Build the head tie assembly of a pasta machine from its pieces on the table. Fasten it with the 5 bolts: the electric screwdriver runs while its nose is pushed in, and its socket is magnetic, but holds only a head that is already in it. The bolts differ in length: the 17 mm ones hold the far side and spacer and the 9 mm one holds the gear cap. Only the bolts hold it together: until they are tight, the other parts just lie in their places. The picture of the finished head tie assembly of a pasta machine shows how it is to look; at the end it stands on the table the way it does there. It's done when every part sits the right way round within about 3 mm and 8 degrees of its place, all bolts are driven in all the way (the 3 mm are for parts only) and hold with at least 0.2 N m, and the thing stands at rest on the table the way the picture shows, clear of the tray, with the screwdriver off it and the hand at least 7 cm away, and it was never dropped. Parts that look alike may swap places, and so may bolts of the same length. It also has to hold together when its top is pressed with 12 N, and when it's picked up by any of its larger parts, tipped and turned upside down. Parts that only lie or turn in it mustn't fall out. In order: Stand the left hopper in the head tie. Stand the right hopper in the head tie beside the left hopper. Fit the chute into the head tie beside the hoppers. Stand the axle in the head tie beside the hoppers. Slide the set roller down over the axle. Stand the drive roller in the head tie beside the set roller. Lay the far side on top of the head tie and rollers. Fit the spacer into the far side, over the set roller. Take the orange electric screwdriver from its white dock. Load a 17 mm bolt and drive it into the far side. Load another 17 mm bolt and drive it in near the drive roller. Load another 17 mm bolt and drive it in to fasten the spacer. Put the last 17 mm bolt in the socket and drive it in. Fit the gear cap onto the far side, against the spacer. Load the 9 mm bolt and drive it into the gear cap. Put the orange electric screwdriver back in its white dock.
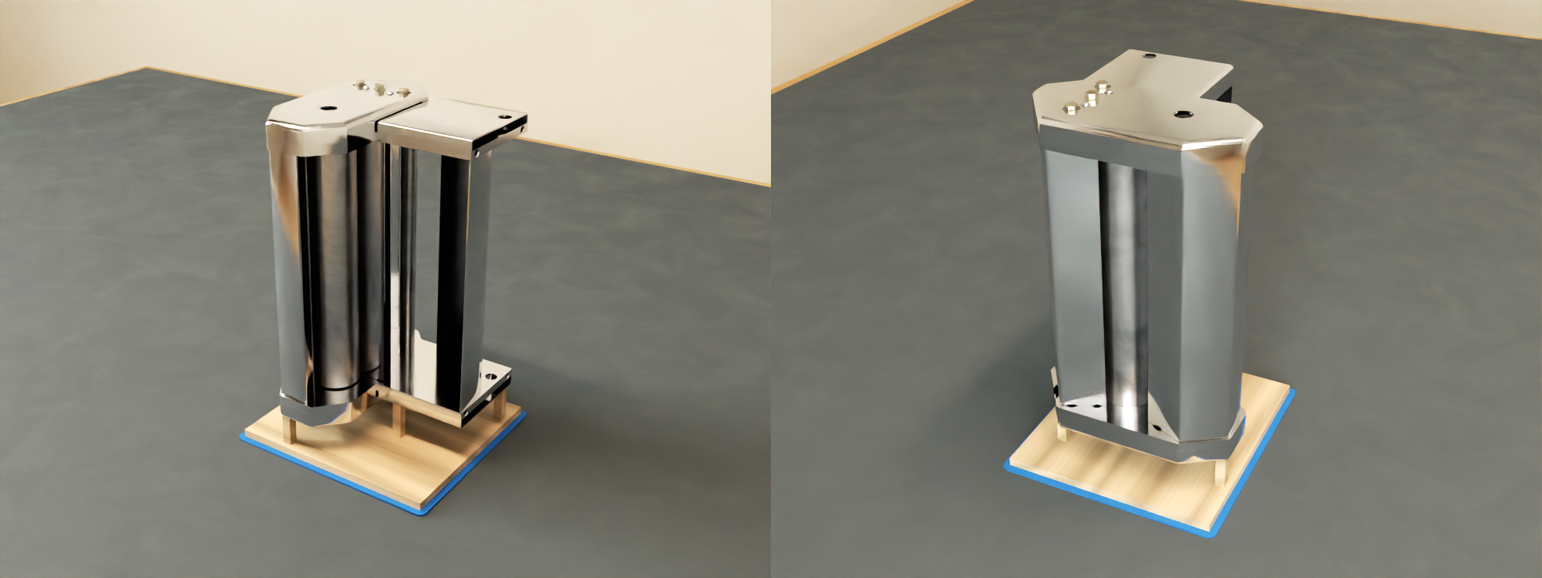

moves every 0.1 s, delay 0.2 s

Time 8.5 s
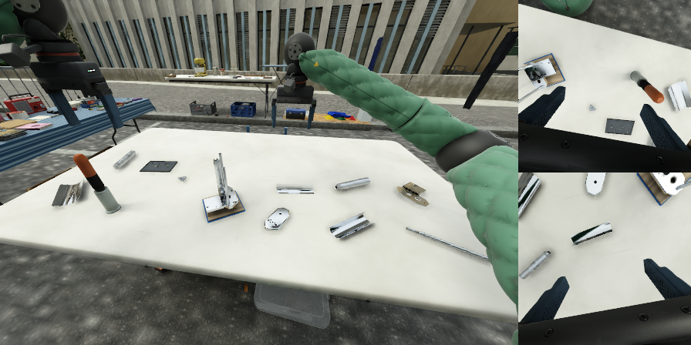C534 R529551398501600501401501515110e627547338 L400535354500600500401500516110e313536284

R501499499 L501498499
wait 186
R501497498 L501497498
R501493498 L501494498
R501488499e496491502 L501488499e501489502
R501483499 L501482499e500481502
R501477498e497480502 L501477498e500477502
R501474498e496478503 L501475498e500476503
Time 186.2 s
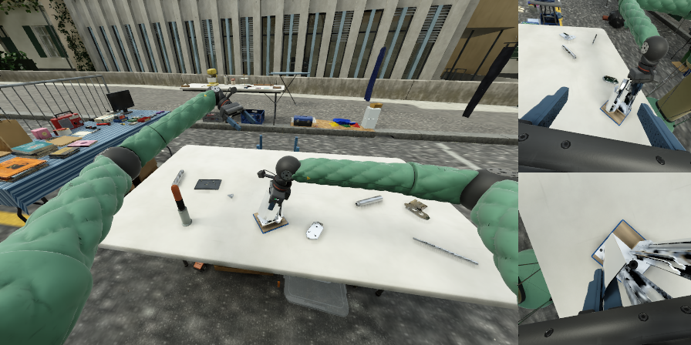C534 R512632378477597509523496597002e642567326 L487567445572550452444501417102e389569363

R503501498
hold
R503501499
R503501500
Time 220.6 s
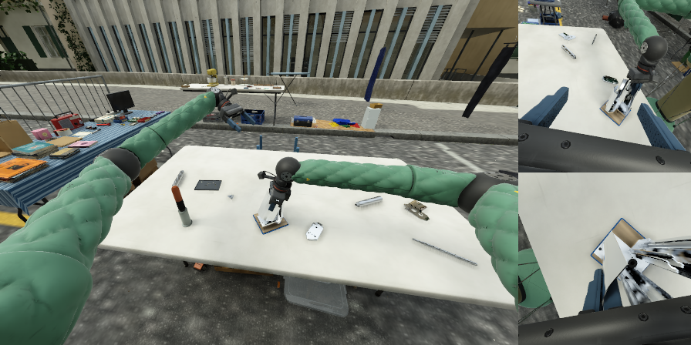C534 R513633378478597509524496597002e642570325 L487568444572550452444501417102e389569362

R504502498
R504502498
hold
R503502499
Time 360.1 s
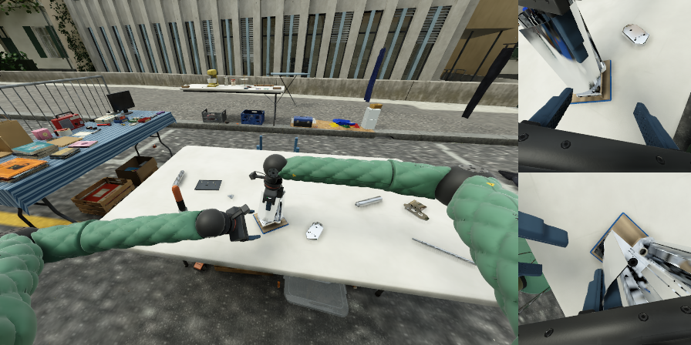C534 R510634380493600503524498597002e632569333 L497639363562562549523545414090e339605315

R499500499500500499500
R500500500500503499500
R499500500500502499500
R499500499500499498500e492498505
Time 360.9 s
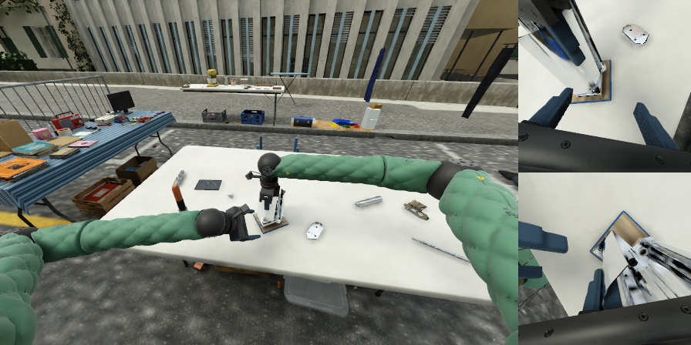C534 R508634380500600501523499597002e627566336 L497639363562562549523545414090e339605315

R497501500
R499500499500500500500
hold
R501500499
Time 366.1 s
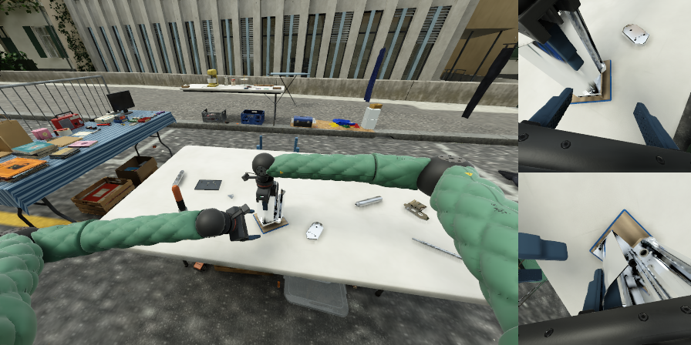C534 R507635381505600499523500597002e623565339 L497639363562562549523545414090e339605315

hold
hold
hold
R500491500
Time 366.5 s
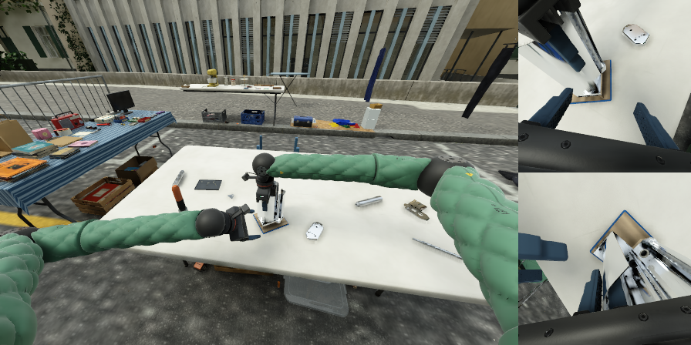C534 R507635381505600499523500597010e623565339 L497639363562562549523545414090e339605315

R500479501
R500469501
R501467499
R501465499
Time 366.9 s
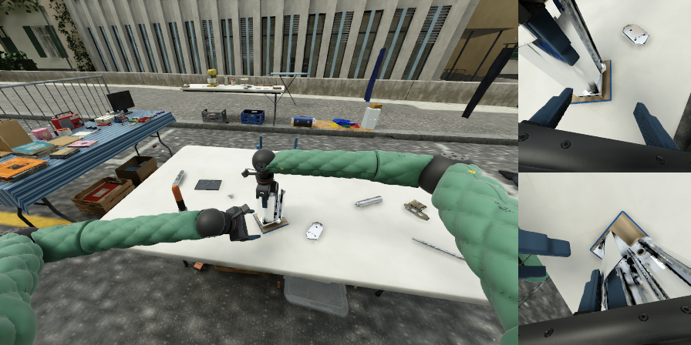C534 R507629381505600499523500597010e623563339 L497639363562562548523545414090e339605315

R500465499
R500467499
R501471499
R501480500
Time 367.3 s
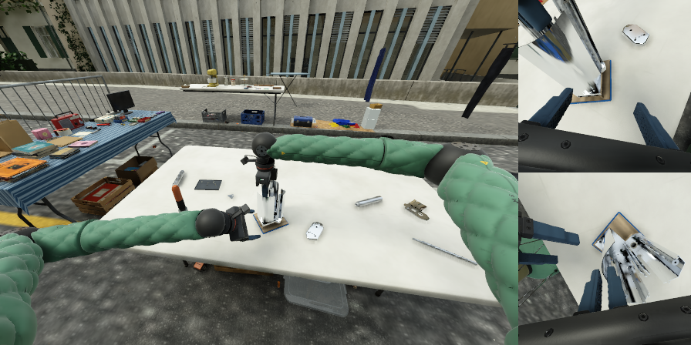C534 R507614381504600499523500597010e623556339 L497639363562562549523545414090e339605315

R501491500
hold
hold
hold
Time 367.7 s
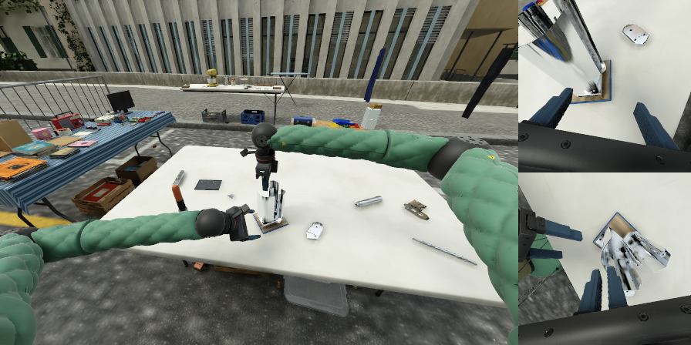C534 R507608382504600499523500597010e623552339 L497639363562562548523545414090e339605315

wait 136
R502499498500501500505 L499498499
R505498498500506499500 L490494503
R511498498500512499507e503498498 L480490507
R521497496501520499500 L472486509e479473485
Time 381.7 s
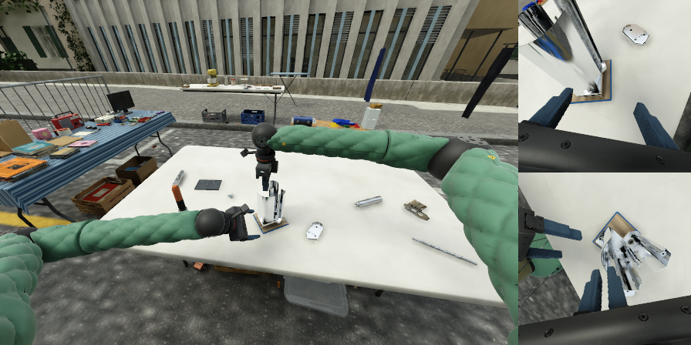C534 R507608381505600498525500597010e623552339 L496639363562562548523545414090e339604315

R532497494501527498506 L467483511
R543495492501531497500 L465481512
R549499491500532497505 L465484512
R552499492500531497500 L465481515500500501500
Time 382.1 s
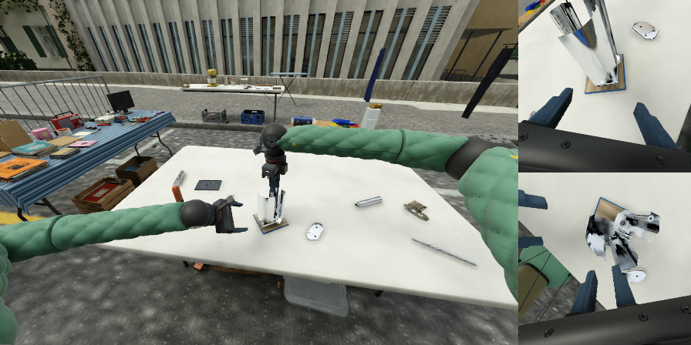C534 R518608380507600498556498583023e630549335 L483633368562562549523545414090e330594308

R553501493501529497504 L467481516499501502500
R556501492501527496500 L470479519499501504500
R557500491501526496504 L475475522499501506500
R555499491502525497500 L482470527497502508500e503484512
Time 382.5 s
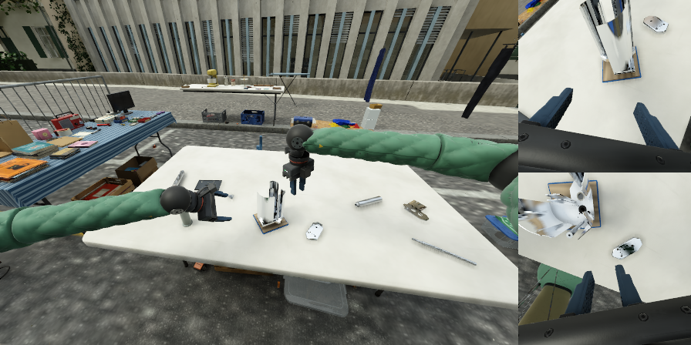C534 R540608377509599495587494549032e646549324 L467626376561564547521545413090e321581298

R553499491502524497504 L487466531496503510500
R553498490501523497500 L490463533496504512500
R552499490501522497503 L491464533496504513500
R553500492502522497500e524500469 L492464534495504513500
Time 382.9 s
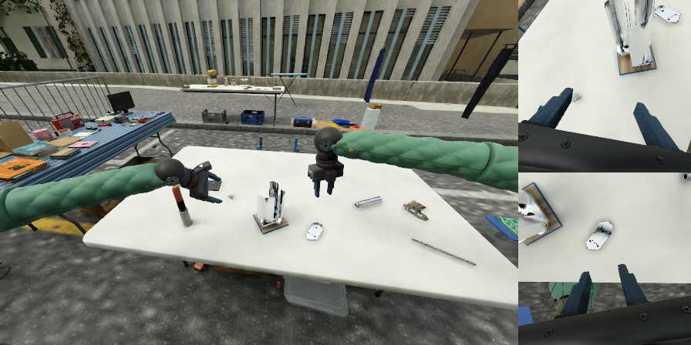C534 R564609373512599493599489513040e661550309 L459613389553573542512543411090e320573301

R552501493502521496504 L493465534495504512500e524491539
R554501491502521496500e521501468 L493463533495504512500
R555502490502521497503 L492464531495504512500
R555497491503521497500 L493460530496504512500
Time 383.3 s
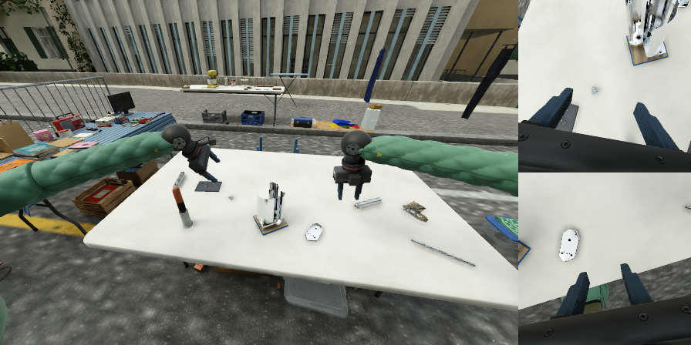C534 R587611369514599491597484480047e673550293 L455599404541585533498537407090e328569315

R553502490502521496504 L495467526496504511500
R553503492502521496500 L496474521497503508500
R552504493503521496504e511502473 L497484514498502505500
R553504492503522496500 L498492507499501503500e512498513
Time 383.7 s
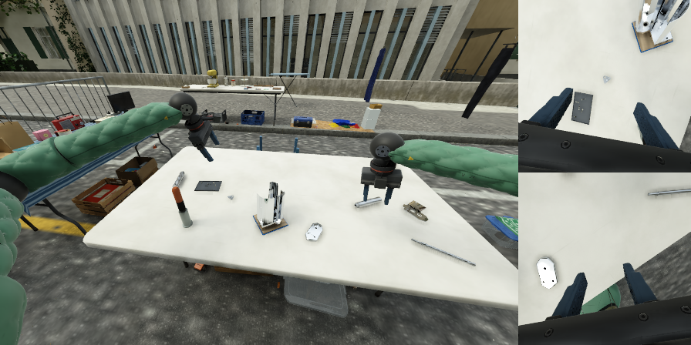C534 R610612366516598490584481449054e682552275 L452584417528593525487529405090e338563328

R551504493503521496504e509504476
R551505494503521496500 Le504498504
R553509494503522496504 L499501498
R553506494504523495500
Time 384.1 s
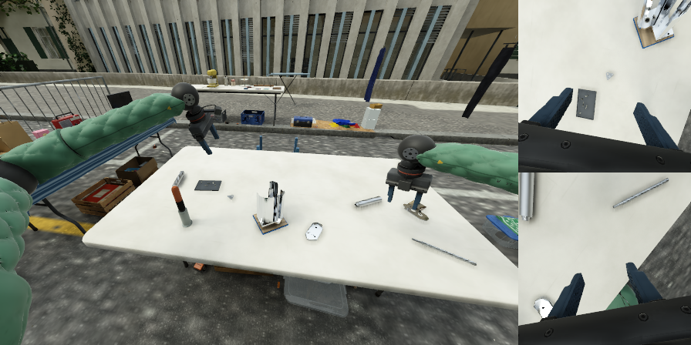C534 R633613363517598488562480424062e687550261 L452580420525594523485527405090e341560333

R550509492504523495504
R550509491504524495500
R549511490504525494500
R549512491505527493500
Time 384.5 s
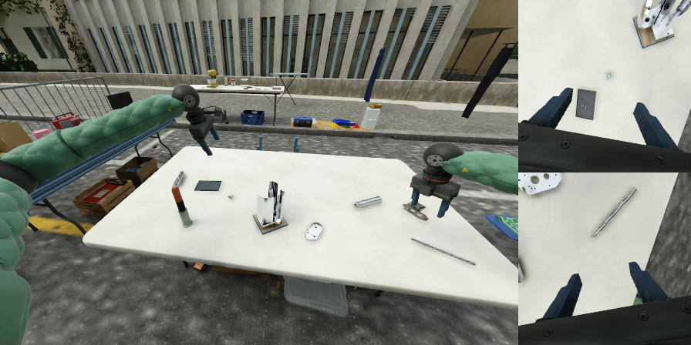C534 R657618360519597487530482406070e690553250 L451581420525594523485527405090e341561332

R546512493506528494500
R546514493506530493500
R541515493506529493500
R532514494506525494500
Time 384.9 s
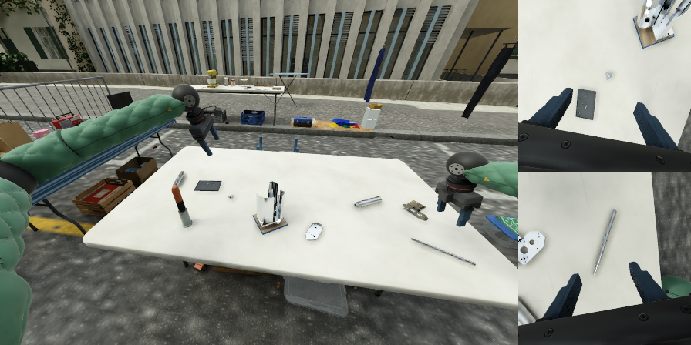C534 R679625356522596485487488402070e692556241 L451581420525594523485527405090e341561333

R522511496505520495500
R512507498503514496500
R506505498502509497500
R502501499
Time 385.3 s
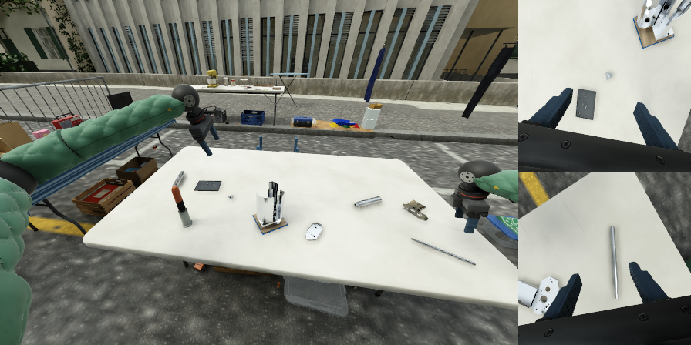C534 R692631354525596484452498412070e692558238 L451581420525594523485527405090e341561333

R500499499501501499500
hold
R499498499500500500500
hold
